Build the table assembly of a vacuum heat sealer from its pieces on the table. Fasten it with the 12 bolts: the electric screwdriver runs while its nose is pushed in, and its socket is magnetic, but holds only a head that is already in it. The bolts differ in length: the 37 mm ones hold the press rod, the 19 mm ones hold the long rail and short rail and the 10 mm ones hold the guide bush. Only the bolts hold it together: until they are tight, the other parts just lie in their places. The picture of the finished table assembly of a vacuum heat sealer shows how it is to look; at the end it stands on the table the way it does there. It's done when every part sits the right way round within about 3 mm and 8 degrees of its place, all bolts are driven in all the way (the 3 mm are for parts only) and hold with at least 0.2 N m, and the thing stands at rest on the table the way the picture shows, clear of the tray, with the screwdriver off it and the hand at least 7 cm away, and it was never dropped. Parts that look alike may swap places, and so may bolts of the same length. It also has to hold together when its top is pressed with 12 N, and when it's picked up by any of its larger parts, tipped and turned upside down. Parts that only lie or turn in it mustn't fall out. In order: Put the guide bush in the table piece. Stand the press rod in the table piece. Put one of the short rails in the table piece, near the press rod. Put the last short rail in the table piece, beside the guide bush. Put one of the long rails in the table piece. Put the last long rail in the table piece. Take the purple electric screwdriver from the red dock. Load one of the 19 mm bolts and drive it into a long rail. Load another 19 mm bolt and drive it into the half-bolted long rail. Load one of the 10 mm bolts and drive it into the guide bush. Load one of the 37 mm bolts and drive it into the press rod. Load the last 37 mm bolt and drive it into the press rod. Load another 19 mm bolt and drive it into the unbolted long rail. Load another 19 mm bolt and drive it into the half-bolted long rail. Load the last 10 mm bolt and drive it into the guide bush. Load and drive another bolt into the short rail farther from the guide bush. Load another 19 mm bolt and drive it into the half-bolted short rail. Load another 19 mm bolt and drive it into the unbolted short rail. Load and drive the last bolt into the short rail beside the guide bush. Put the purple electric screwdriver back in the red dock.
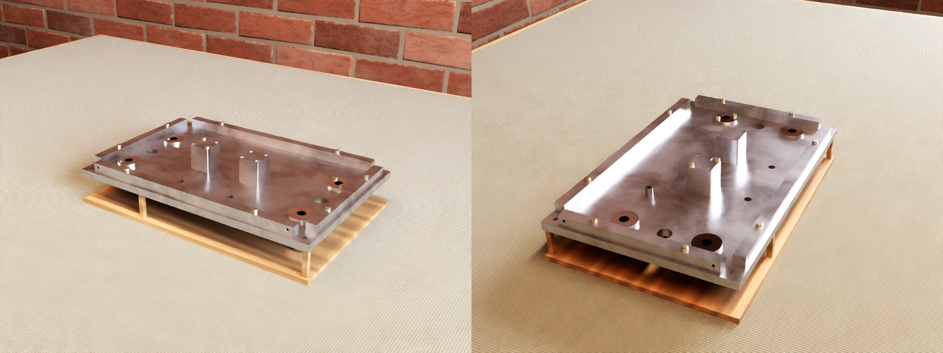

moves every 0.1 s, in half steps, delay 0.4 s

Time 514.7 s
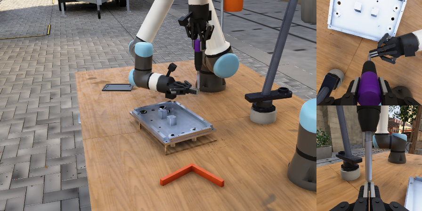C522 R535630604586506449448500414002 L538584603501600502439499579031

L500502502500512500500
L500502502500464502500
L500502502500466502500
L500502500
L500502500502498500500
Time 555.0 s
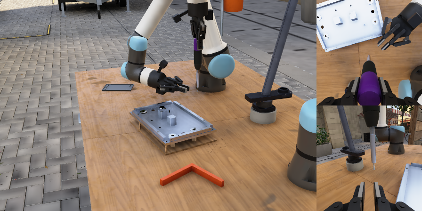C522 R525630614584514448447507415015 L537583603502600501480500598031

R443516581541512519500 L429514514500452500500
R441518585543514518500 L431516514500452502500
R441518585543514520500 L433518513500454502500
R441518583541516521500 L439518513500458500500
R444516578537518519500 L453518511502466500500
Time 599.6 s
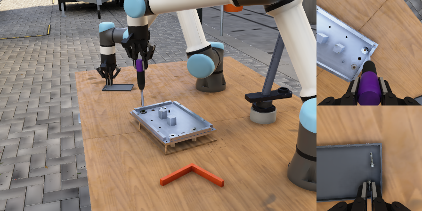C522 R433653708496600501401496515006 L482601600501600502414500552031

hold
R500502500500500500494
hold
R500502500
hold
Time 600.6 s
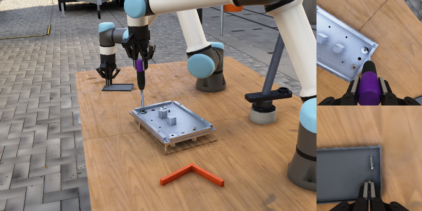C522 R433654707496600501401496515002 L482601600501600502414500551031

hold
hold
hold
hold
hold
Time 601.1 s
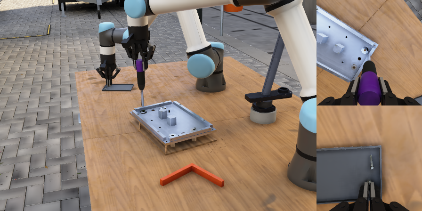C522 R433654707496600501401496515002 L482601600501600502414500551031

hold
hold
hold
hold
hold
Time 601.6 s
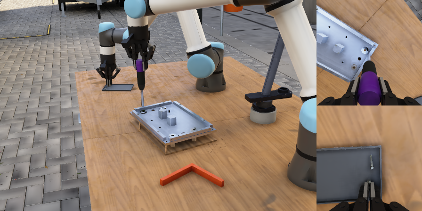C522 R433654707496600501401496515002 L482601600501600502414500551031

hold
hold
hold
hold
hold
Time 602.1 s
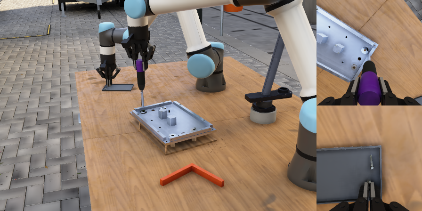C522 R433654707496600501401496515002 L482601600501600502414500551031

hold
hold
hold
hold
hold
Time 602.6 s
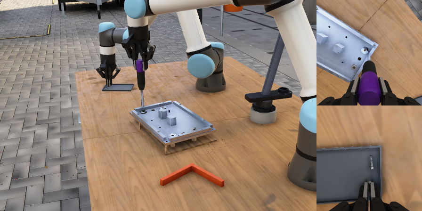C522 R433654707496600501401496515002 L482601600501600502414500551031

hold
hold
hold
hold
R500498500
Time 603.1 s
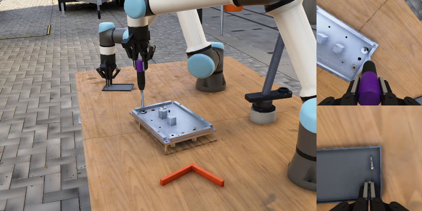C522 R433654707496600501401496515002 L482601600501600502414500552031

R500490500 L500508500
R505480495498498498500
R516472486495494495500
R532470469492488489500
R548474451489484481500 L500508500
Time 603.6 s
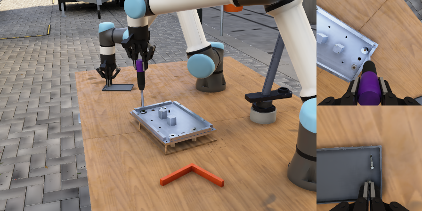C522 R433654707496600501401496515002 L482601600501600502414500552031

R562478437485480476500
R574482425480476472500
R580486420478474473500
R580488420476474473500
R578488422474476473500 L500508500
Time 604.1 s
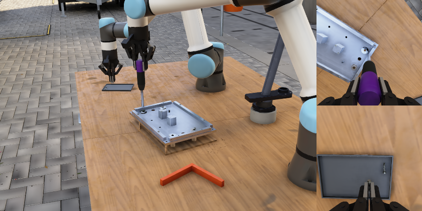C522 R439647701504600496400504508002 L482601600501600502414500551031

R578488420472476474500
R580486420472476474500
R578486422470478476500
R576486423468480476500
R576486423468480476500 L500508500
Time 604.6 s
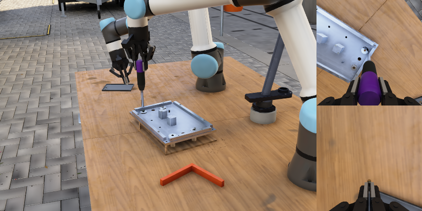C522 R460643680529594481405525482002 L481602600501600502414500551031

R578486420466480476500
R578486420467480478500
R576486423465482479500
R576486423465484481500
R576484423463486481500 L500508500
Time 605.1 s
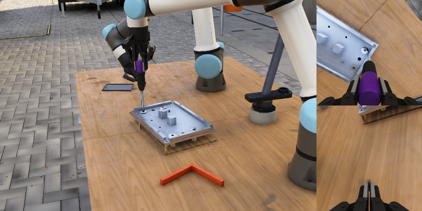C522 R481640659553578467418536455002 L481602600501600502414500551031

R574484423463488481500
R574486423461490481500
R574486425461490481500 L502508500
R576486425461492481500
R574486425461494483500
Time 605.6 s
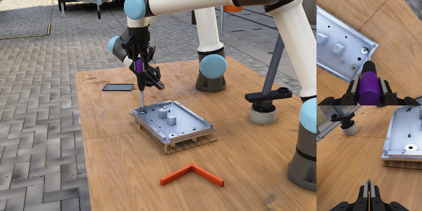C522 R502636637572555457435531431002 L481602600501600502414500551031

R571486430463496483500 L500510500
R566488434466498485500
R551490448472498488500
R533494465481500491500
R517498479489502495500
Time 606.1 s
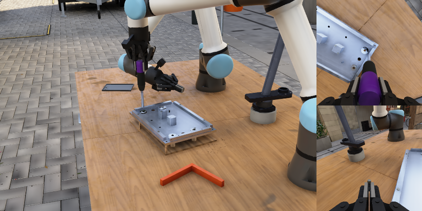C522 R523632616583525450446513417002 L482602600501600502414499551031

hold
hold
L500510500
R500500500
hold
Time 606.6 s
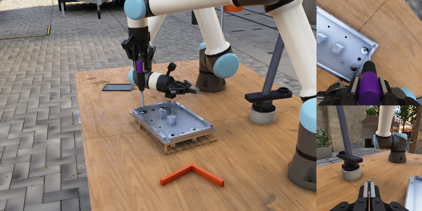C522 R535630605586506449449500414002 L482602600501600502414500551031

hold
L502510500
hold
hold
L500512500
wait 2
